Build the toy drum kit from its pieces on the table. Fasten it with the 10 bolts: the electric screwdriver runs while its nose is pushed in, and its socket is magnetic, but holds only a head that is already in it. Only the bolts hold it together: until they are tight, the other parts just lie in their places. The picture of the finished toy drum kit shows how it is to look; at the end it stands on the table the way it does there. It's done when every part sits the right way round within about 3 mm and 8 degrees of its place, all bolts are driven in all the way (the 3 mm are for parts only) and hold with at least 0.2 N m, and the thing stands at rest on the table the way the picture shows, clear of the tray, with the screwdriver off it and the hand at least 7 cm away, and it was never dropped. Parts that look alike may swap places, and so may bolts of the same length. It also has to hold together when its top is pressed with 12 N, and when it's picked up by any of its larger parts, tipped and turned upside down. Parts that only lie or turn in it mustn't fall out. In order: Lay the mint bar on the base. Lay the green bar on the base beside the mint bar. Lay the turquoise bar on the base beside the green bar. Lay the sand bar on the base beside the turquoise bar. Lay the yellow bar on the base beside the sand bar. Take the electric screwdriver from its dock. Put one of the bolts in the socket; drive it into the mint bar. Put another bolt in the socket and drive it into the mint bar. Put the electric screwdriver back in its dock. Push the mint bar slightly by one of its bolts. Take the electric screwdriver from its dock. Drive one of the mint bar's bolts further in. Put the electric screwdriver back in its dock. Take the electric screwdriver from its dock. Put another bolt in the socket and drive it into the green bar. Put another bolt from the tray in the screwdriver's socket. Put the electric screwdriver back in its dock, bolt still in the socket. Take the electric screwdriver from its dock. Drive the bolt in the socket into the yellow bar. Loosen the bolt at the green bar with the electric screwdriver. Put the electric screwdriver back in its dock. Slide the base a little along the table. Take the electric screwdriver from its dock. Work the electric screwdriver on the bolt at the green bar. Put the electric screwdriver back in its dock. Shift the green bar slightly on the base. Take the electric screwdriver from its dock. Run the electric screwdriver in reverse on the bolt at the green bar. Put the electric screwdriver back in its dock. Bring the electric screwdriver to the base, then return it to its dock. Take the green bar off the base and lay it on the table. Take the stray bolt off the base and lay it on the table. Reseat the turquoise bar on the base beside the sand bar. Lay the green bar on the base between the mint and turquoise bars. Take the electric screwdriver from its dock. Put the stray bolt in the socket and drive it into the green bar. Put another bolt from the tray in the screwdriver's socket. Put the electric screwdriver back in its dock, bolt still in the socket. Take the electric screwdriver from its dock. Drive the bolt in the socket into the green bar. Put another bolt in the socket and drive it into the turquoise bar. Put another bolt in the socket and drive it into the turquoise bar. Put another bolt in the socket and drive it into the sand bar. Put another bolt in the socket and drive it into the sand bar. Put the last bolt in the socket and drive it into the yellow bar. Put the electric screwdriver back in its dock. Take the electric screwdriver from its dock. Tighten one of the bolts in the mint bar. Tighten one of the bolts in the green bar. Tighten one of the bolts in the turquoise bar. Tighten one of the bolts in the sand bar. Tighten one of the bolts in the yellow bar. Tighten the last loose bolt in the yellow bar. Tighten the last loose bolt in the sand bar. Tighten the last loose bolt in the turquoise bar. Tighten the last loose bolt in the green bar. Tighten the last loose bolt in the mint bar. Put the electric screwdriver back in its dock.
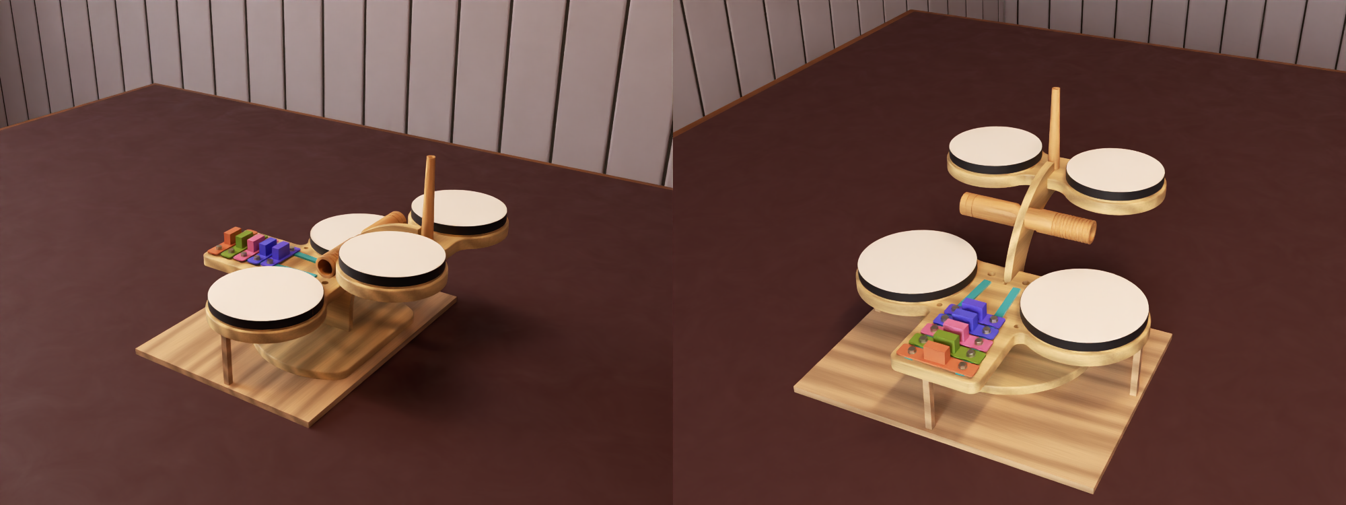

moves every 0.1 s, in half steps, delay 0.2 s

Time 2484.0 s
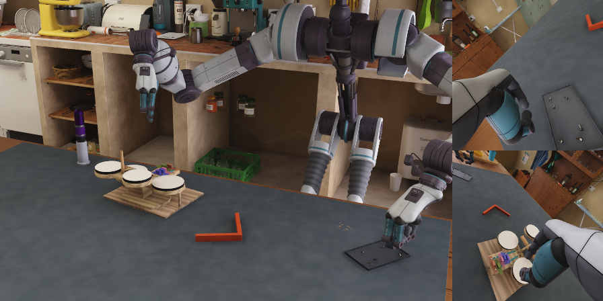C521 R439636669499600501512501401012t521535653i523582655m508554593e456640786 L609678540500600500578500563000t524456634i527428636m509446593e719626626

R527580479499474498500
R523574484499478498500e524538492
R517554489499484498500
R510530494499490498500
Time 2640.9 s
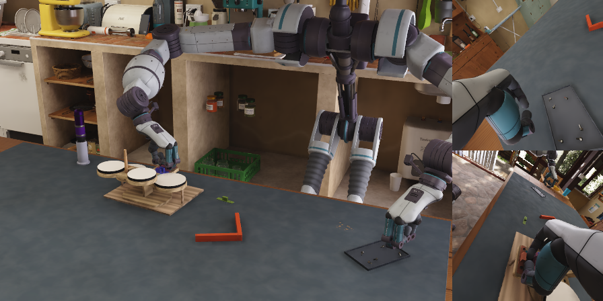C521 R447679665502600499577498436000t524545633i527572635m509554592e441592784 L609678541500600500578500563000t524456634i527428636m509446593e719626626

hold
hold
hold
hold
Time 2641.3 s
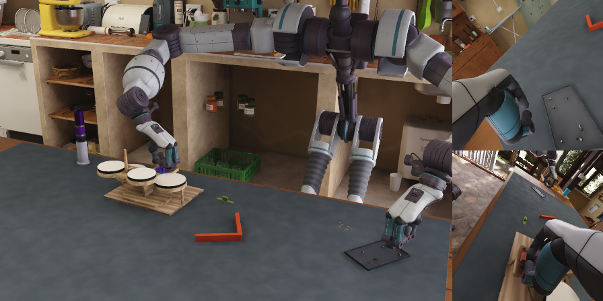C521 R447679665502600499577498436000t524545633i527572635m509554592e441592784 L609678541500600500578500562000t524456634i527428636m509446593e719626626

hold
hold
hold
hold
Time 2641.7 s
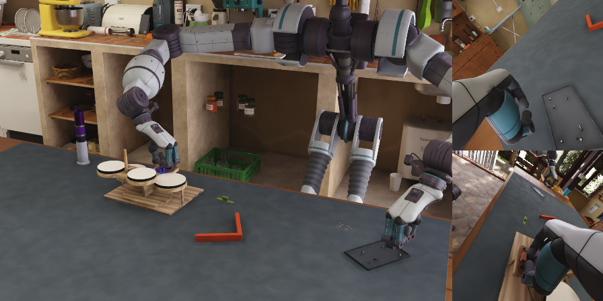C521 R447679665502600499577498436000t524545633i527572635m509554592e441592784 L609678541500600500578500563000t524456634i527428636m509446593e719626626

hold
hold
hold
hold
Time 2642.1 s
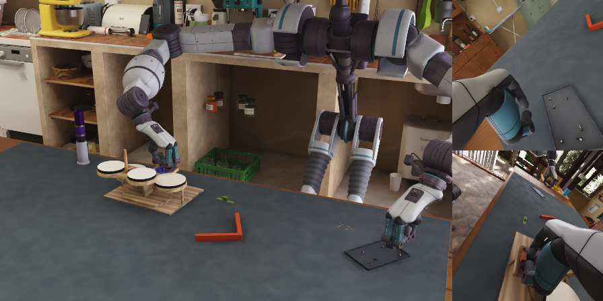C521 R447679665502600499577498436000t524545633i527572635m509554592e441592784 L609678541500600500578500563000t524456634i527428636m509446593e719626626

hold
hold
hold
hold
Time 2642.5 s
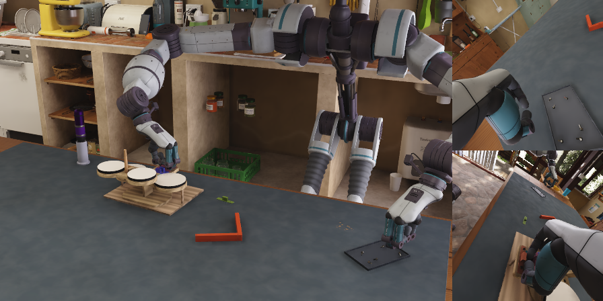C521 R447679665502600499577498436000t524545633i527572635m509554592e441592784 L609678541500600500578500562000t524456634i527428636m509446593e719626626

hold
hold
hold
hold
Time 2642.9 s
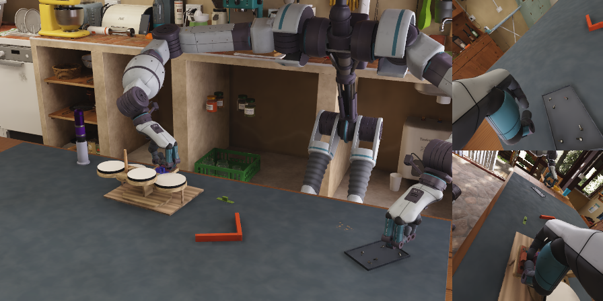C521 R447679665502600499577498436000t524545633i527572635m509554592e441592784 L609678541500600500578500562000t524456634i527428636m509446593e719626626

hold
hold
hold
hold
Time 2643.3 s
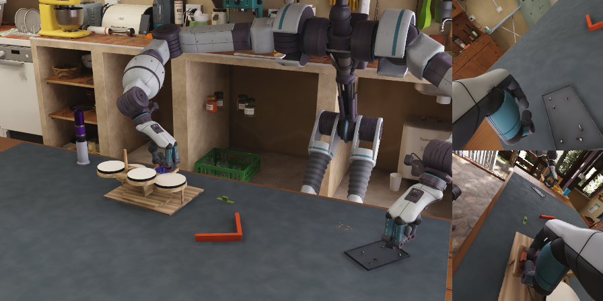C521 R447679665502600499577498436000t524545633i527572635m509554592e441592784 L609678541500600500578500562000t524456634i527428636m509446593e719626626

hold
hold
hold
hold
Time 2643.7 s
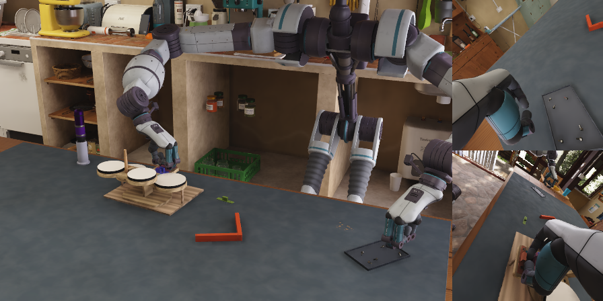C521 R447679665502600499577498436000t524545633i527572635m509554592e441592784 L609678541500600500578500563000t524456634i527428636m509446593e719626626

hold
hold
hold
hold
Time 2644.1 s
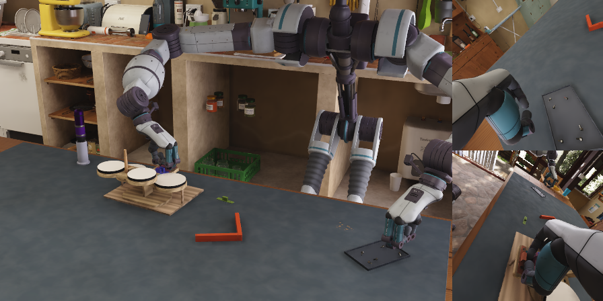C521 R447679665502600499577498436000t524545633i527572635m509554592e441592784 L609678541500600500578500562000t524456634i527428636m509446593e719626626

hold
hold
hold
hold
hold
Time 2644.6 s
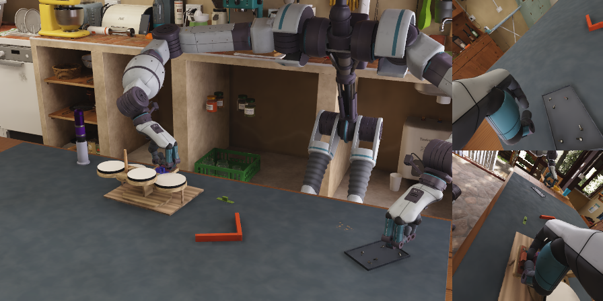C521 R447679666502600499577498436000t524545633i527572635m509554592e441592784 L609678541500600500578500562000t524456634i527428636m509446593e719626626

Rt500502500i500498500
Rt500505500i500495500
hold
R499502498i500495500
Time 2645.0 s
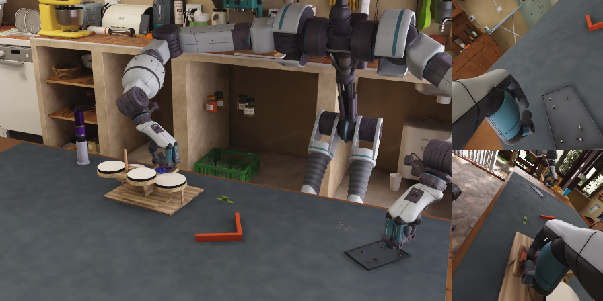C521 R447679666502600499577498436000t524547633i527570635m509554592e441592784 L609678541500600500578500562000t524456634i527428636m509446593e719626626

Rt500499500i500499500
Rt500500499i500499499m500500499
Rt500501499i500499499m500500497
R498502501m500500496
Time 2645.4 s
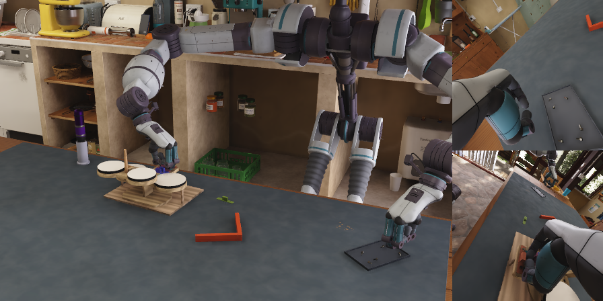C521 R447679665502600499577498436000t524548632i528566635m509555592e440592784 L609678541500600500578500563000t524456634i527428636m509446593e719626626

Rm500500496
hold
hold
hold
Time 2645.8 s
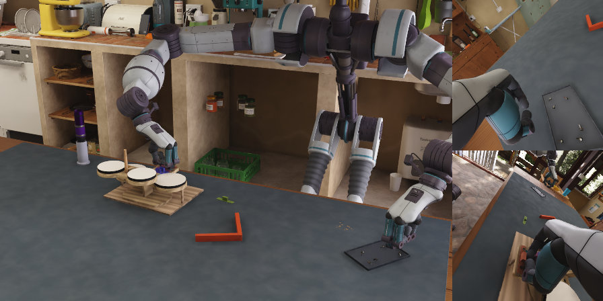C521 R447679665502600499577498436000t524549632i528566635m509555588e441592784 L609678541500600500578500563000t524456634i527428636m509446593e719626626

hold
hold
hold
hold
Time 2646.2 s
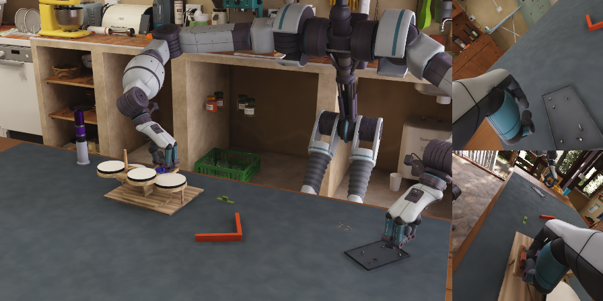C521 R447679665502600499577498436000t523549632i528566635m509555588e441592784 L609678541500600500578500563000t524456634i527428636m509446593e719626626

hold
hold
hold
Rt501502500i500499500m500500499
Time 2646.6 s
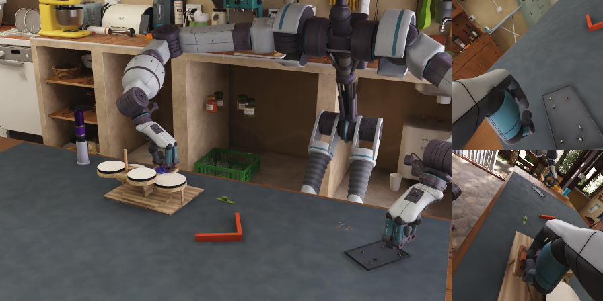C521 R446679665502600499577498436000t523549632i528566635m509555588e440592784 L609678541500600500578500562000t524456634i527428636m509446593e719626626

R499498498m500500498
R501496497
R501492497m500500498
R500488500
